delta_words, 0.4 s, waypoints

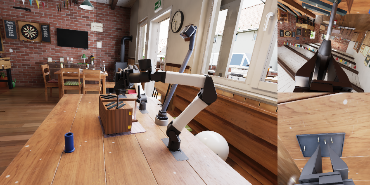R -141 455 1657, -2 100 4, 34 4 -94, 22. L -110 180 809, -95 19 27, -27 2 -96, 34. Camera 483, 2 24 97, 100 -7 0

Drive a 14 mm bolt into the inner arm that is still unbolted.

R right 0 tipaway 0 L right 1 up 50 tipaway 2 tipleft 9 close 11
